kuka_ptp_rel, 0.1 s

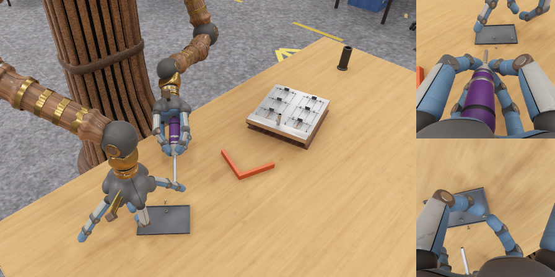R joints 54 84 -114 85 86 -65 -136, 709 -403 817, -1 0 -100, -99 17 1, 12, tips 0 -16 163, 146 0 158, 0 16 163, -146 0 158. L joints 48 21 -105 111 -9 -50 164, 609 -185 848, 69 -53 -48, -21 -79 57, 19, tips 0 20 177, 21 0 177, 0 -19 177, -17 0 178. Torso joints 366. Base. Camera 1260 -660 1630, -53 51 -68, 69 72 0

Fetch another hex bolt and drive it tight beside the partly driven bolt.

R: GRIP(12.7)
L: PTP_REL {A1 2.24, A2 -2.32, A3 -1.47, A4 -1.48, A5 -1.82, A6 2.71, A7 -0.70}
L: GRIP(3.9)
